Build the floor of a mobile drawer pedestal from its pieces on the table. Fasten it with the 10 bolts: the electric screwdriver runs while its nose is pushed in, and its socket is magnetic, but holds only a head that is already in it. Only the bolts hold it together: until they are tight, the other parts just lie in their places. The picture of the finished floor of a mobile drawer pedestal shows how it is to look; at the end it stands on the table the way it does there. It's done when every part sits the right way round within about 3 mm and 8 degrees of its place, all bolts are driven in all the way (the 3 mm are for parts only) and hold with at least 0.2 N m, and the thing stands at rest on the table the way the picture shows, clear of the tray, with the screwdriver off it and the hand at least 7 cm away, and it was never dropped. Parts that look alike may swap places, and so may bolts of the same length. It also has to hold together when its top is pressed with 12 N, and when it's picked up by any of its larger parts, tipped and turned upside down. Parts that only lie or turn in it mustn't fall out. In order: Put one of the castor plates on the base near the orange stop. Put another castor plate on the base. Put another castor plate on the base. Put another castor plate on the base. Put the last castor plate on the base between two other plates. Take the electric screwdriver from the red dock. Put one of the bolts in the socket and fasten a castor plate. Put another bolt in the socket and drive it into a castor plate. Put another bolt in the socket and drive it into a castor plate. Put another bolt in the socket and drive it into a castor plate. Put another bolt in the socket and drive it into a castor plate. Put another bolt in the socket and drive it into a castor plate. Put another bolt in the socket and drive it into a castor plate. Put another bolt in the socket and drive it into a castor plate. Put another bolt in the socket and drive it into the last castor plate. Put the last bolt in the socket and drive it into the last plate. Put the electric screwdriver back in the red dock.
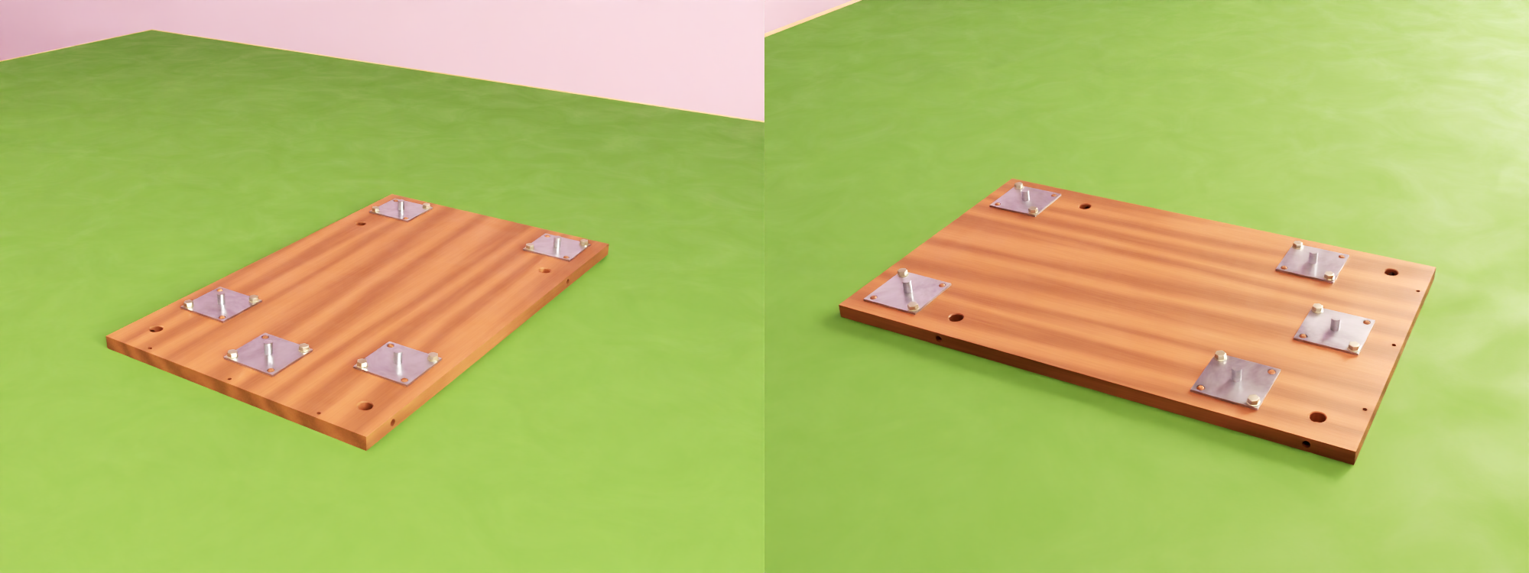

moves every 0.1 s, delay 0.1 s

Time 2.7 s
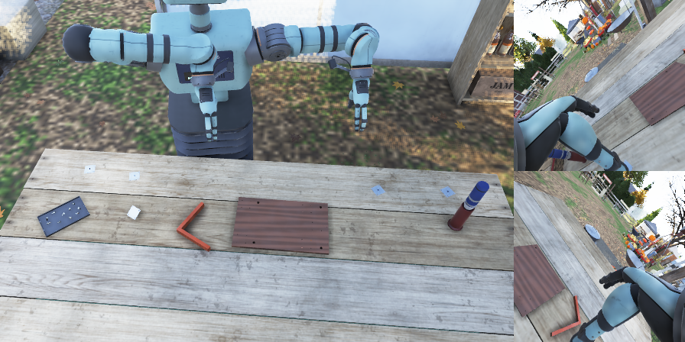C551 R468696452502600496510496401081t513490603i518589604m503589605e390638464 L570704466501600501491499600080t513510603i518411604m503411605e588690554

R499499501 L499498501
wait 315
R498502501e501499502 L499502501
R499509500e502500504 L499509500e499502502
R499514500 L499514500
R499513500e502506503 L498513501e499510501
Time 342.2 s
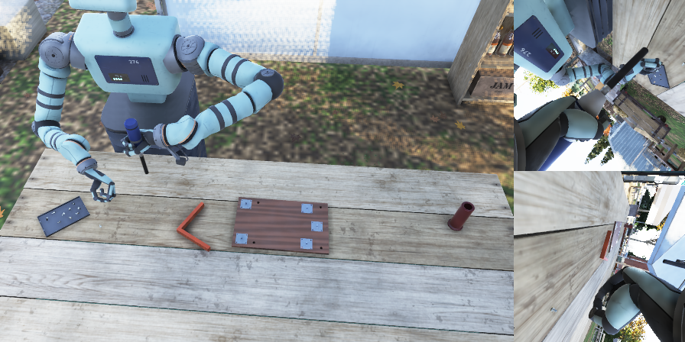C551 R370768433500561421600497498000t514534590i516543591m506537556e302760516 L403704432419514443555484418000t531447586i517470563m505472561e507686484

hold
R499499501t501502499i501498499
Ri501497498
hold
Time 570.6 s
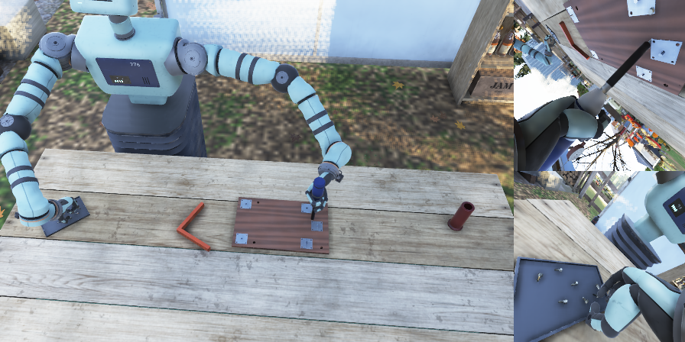C551 R341781428499600505528496596005t515527591i515552591m506537562e311715469 L546748411520514403597485518000t531445586i516471561m504472560e520697506

hold
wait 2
Lm500491486
hold
Lt498492494
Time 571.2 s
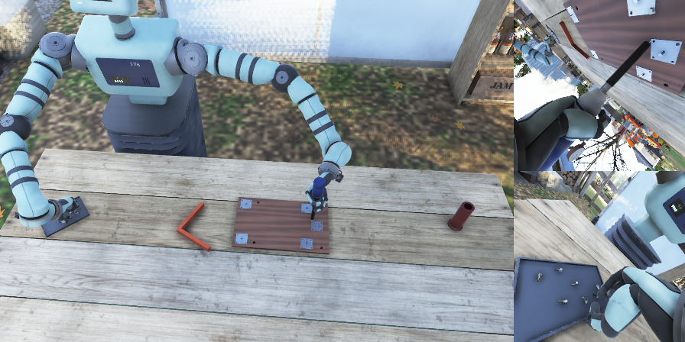C551 R341781428499600505528496596005t515527591i515552591m506537562e311715469 L545748411520513403597485518000t531445586i516471561m505472560e520697506

hold
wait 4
Lm499491486
hold
hold
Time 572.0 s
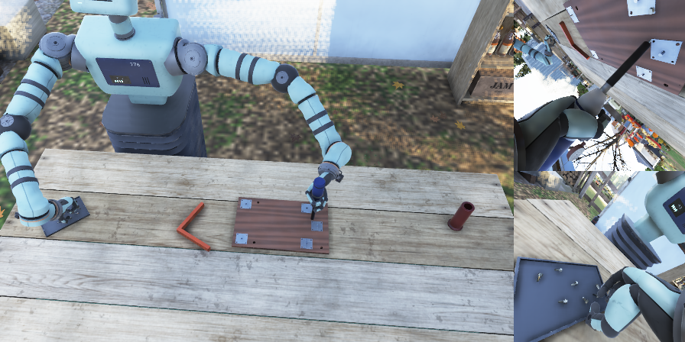C551 R341781428499600505528496596005t515527591i515552591m506537562e311715469 L545748411520513403597485518000t531445585i517471561m504472560e520697506

hold
Lm500491486
hold
hold
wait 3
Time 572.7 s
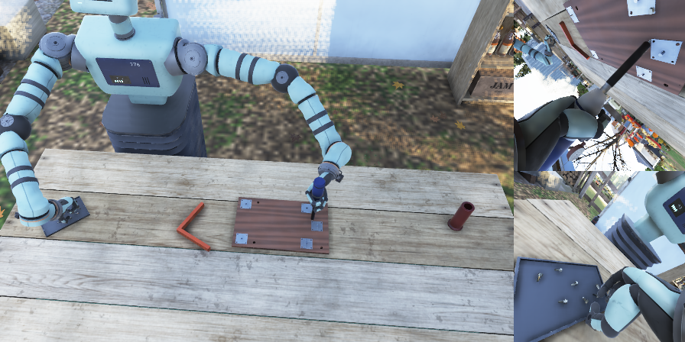C551 R341781428499600505528496596005t515527591i515552591m506537562e311715469 L545748411520513403597485518000t531445585i516471561m504472560e520697506

Lt497492495
hold
Lm501491486
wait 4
Lm500491486
hold
hold
hold
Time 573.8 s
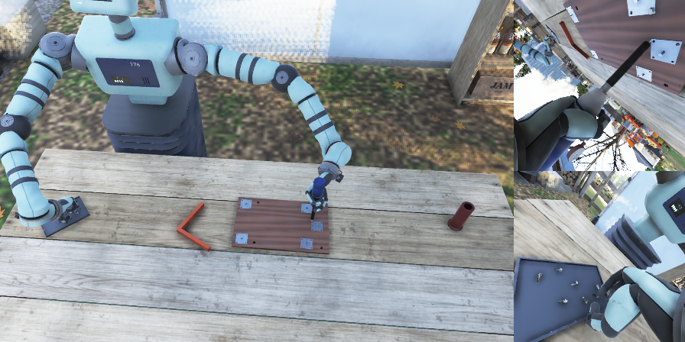C551 R341781428499600505528496596005t515527591i515552591m506537562e311715469 L545748411520514403597485518000t531445585i516471561m505472560e520697506

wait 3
Lm499491486
hold
hold
L499497501
L499498500
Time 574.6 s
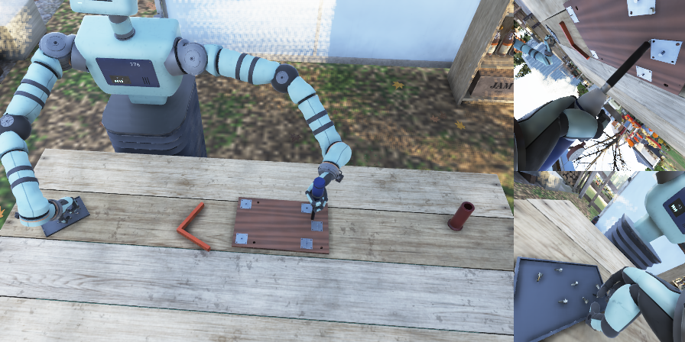C551 R341781428499600505528496596005t515527591i515552591m506537562e311715469 L545748411520514403597485518000t531445585i516471561m504472560e520697506

L499498499
L499499500m500491486
L498500501
hold
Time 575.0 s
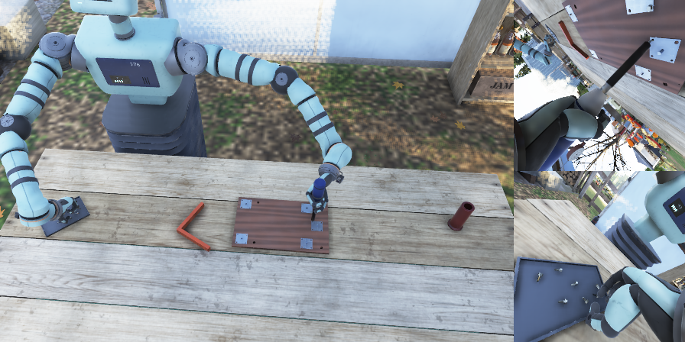C551 R341781428499600505528496596005t515527591i515552591m506537562e311715469 L546748410520513403597485518000t530445585i516471561m504472560e520698505

L498499502
L499499501
L499499501m501491486
hold
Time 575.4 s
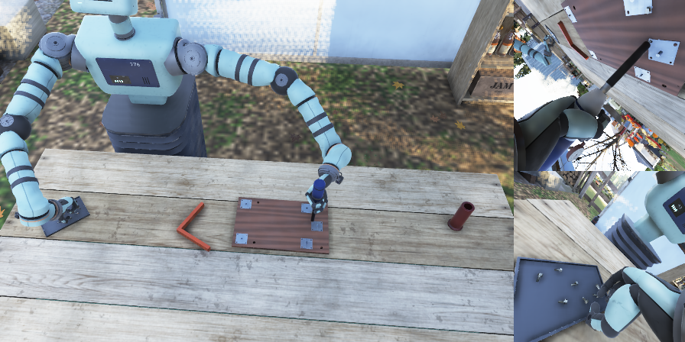C551 R341781428499600505528496596005t515527591i515552591m506537562e311715469 L546749410520514403597485518000t530445585i516471561m504472560e520698505

L499500502
hold
L499500501
hold
hold
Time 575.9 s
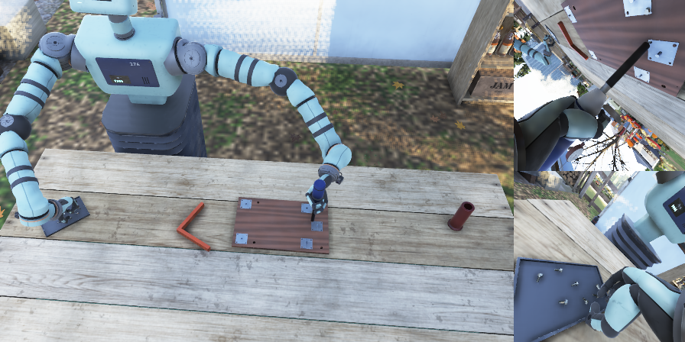C551 R341781428499600505528496596005t515527591i515552591m506537562e311715469 L546749410520514403597485518000t530445585i516471561m505472560e520699504

hold
hold
Lm500491486
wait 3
L499498501
hold
L500498501
L500498500t498492495
L500498500
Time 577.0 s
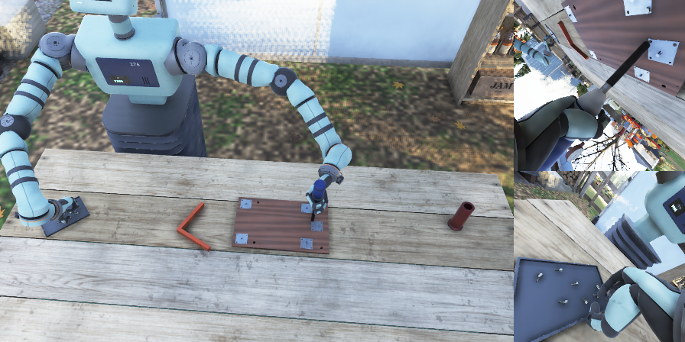C551 R341781428499600505528496596005t515527591i515552591m506537562e311715469 L546749410520514403597485518000t530445585i516471561m505472560e520699504

L500498500
Li500493482
L498499502m499491485
L498499502
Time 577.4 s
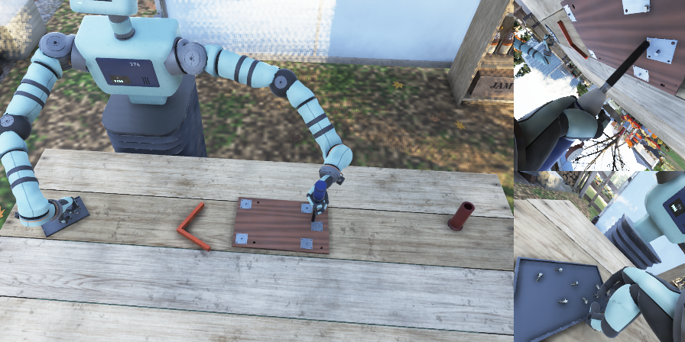C551 R341781428499600505528496596005t515527591i515552591m506537562e311715469 L546749410520514403597485518000t531445585i516471561m505472560e519700503

L498498502
hold
L499497501i501493482
L499497501m500491486
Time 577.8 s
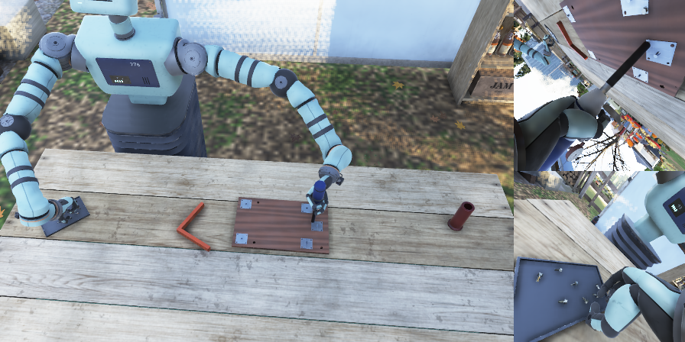C551 R341781428499600505528496596005t515527591i515552591m506537562e311715469 L546750410520514403597485518000t531445585i516471561m504472560e519700504

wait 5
Lm501491486
hold
L498498501
L498499501
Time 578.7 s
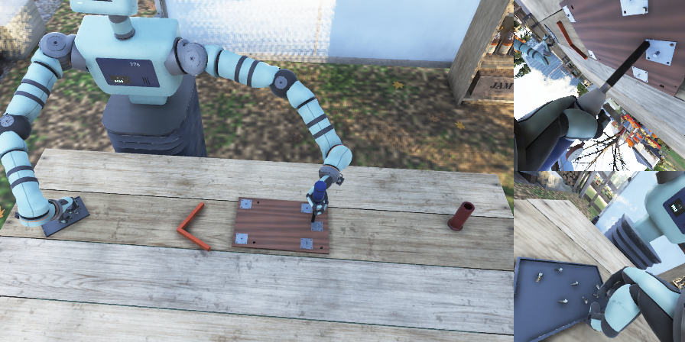C551 R341781428499600505528496596005t515527591i515552591m506537562e311715469 L546750410520514403597485518000t531445585i516471561m505472560e519700504

L499500502i502493482m500491486
L499501502
L499501501
R500499501 L499501500
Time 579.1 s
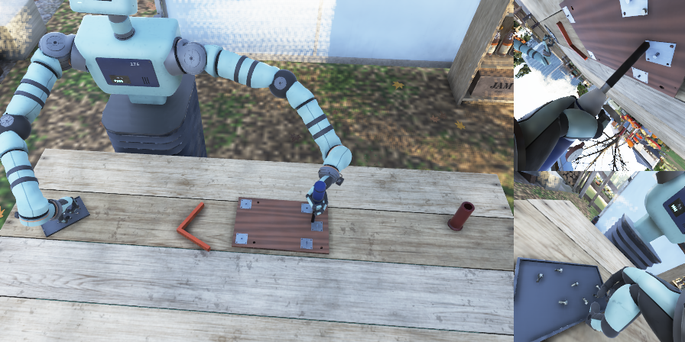C551 R341781428500600505528496596005t515527591i515552591m506537562e311715469 L546750410520514403597485518000t531445585i517471561m505472560e519701503

L499501501
L500501502499500499500
hold
L499501502i501493482
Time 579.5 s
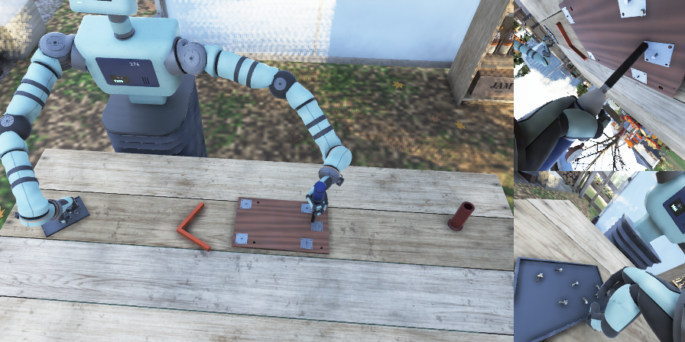C551 R341781428500600505528496596005t515527591i515552591m506537562e311715469 L546751410520514403597484518000t531445585i517471561m505472560e519701503

hold
hold
hold
hold
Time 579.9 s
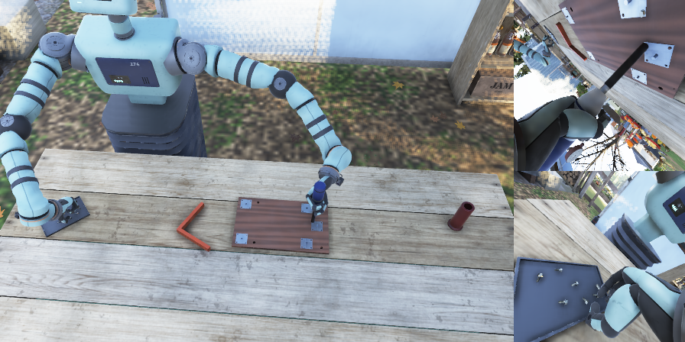C551 R341781428500600505528496596005t515527591i515552591m506537562e311715469 L546751410520514403597484518000t531445585i516471561m505472560e519701503

L499501501m499491486
hold
L499501501
L499501501
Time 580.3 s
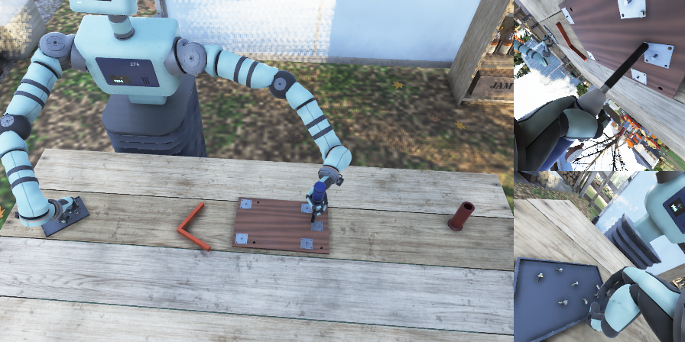C551 R341781428500600505528496596005t515527591i515552591m506537562e311715469 L546751410520514403597484518000t531445585i516471561m504472560e519701503

hold
L499501501m500491486
hold
hold
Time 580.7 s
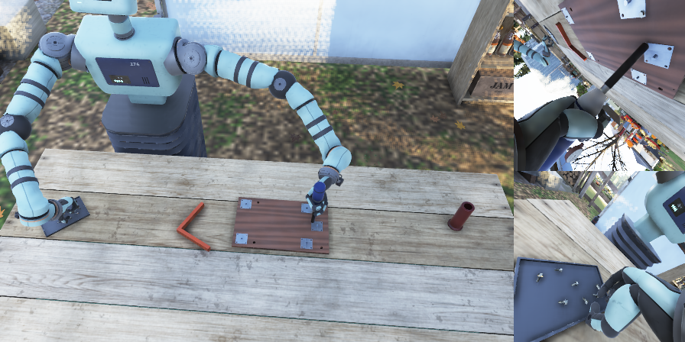C551 R341781428500600505528496596005t515527591i515552591m506537562e311715469 L546751410520514403597484518000t531445585i516471561m504472560e519701503

L499501501
Lm501491487
hold
hold
